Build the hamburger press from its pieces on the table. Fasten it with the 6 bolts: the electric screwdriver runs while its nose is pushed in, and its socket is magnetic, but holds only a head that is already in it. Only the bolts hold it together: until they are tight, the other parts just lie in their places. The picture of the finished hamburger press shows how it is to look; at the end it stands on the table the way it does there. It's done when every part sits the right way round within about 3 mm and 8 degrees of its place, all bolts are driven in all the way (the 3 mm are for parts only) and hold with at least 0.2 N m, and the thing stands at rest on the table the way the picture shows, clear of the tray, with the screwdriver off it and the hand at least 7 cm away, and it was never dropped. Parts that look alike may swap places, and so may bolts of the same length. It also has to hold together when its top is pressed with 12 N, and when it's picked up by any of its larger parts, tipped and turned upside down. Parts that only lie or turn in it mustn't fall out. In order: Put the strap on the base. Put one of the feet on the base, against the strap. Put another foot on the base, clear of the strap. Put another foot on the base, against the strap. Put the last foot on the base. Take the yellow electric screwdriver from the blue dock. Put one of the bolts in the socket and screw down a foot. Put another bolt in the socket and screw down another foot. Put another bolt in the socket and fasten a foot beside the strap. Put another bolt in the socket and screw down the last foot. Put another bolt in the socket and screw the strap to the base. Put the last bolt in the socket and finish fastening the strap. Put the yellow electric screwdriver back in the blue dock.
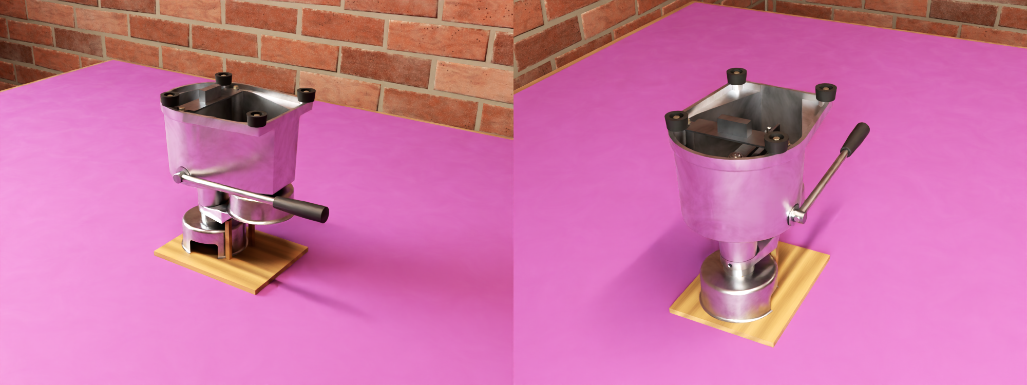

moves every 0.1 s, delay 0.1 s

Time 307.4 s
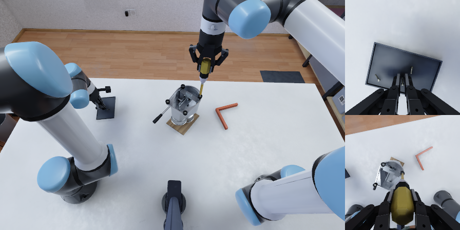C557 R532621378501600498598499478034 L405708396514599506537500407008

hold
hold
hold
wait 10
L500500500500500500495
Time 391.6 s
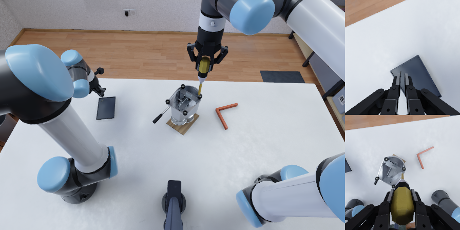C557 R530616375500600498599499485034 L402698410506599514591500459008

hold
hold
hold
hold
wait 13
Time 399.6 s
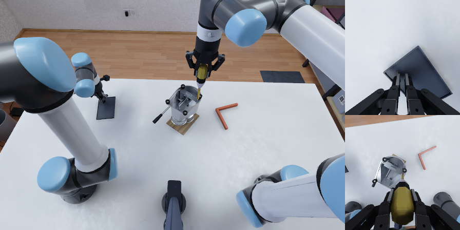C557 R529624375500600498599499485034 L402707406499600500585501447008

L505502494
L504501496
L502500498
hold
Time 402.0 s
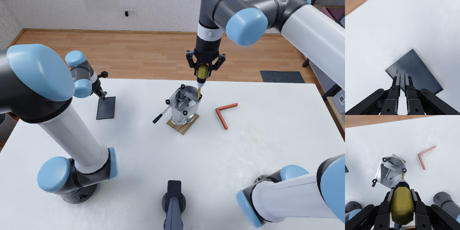C557 R529624375500600498599499484034 L403700407505599509585501447008

R500502500
hold
hold
hold
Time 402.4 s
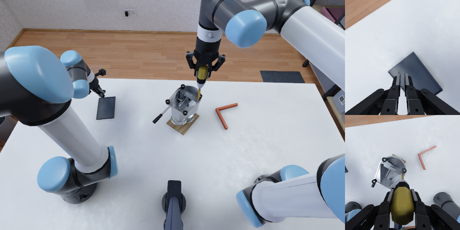C557 R529624375500600498599499485034 L403698408508599513585501447008

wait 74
L500501500
R500501500 L498506498496502502500
R499502499 L497513496493504505500
R499503499 L497516495492504506500
R500502499 L497516494492504505500
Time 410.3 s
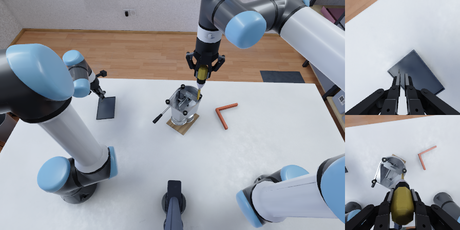C557 R529625375500600498599499485034 L402700408505600508583501444008

L497512497494503503500
L499508499
L500505500500500501500
L500504500
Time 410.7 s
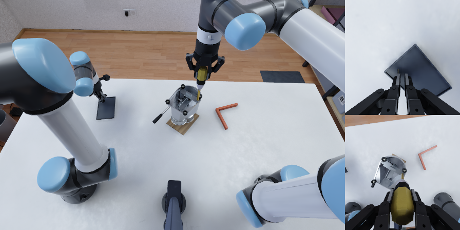C557 R529626374500600498599499485034 L401706406500600500581500441008

L499503500
L499502500
hold
hold
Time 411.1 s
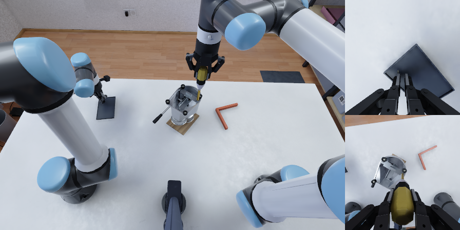C557 R529626374500600498599499485034 L401707406499600500581501441008

L502501498
L505502496
L506502494
L506501494
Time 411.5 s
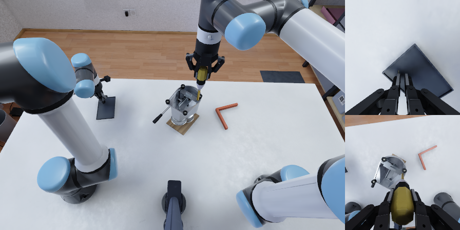C557 R529626374500600498599499485034 L402707405499600500581501441009

L504502496
L502502498
hold
hold
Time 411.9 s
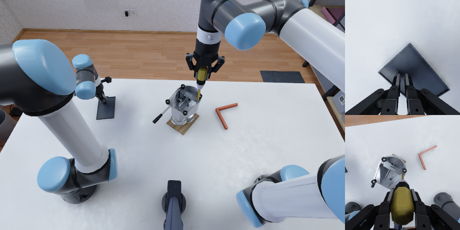C557 R529626374500600498599499485034 L403707404499600500581501441008

hold
hold
hold
L501501499
L501497499
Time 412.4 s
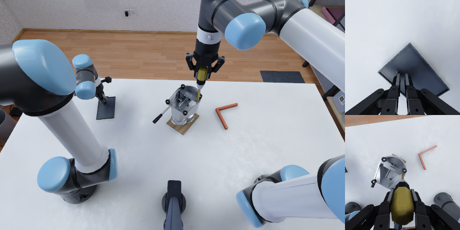C557 R529626374500600498599499485034 L404707404499600500581501441008

L500491500500500499500
L500484505504500497500
L500481509508500494500
L499483510508500494500
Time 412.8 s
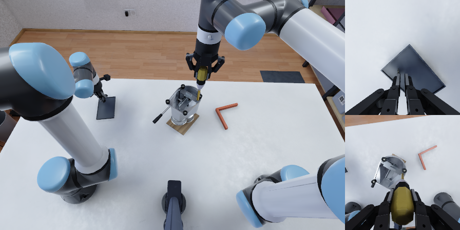C557 R529626374500600498599499484034 L404702405502600504581501441008

L498487509507500495500
L499493505504500497500
hold
hold
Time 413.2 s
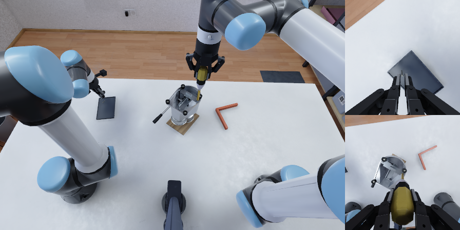C557 R529626374500600498599499485034 L403698408508599512581501441008

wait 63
L500502500
L500509500500498499500
L499516501500497499500
L499520501500496500500
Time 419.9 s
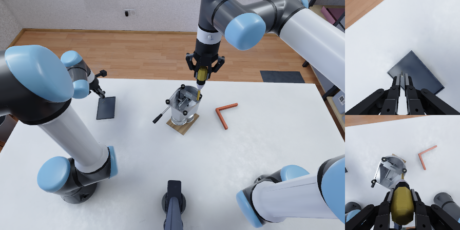C557 R529626374500600498599499485034 L403699408508599512581500442008

L500520501501495500500
L500515501
L500508501
L500504500
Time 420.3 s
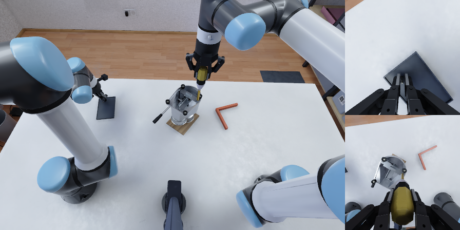C557 R529626374500600498599499485034 L403707409508599513585500447008

L500503500
L500502500
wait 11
R500500500
hold
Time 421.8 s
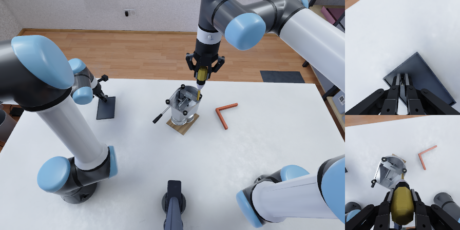C557 R529626374500600498599499485034 L403708409508599513585500447008

R501500501
hold
hold
R501500501
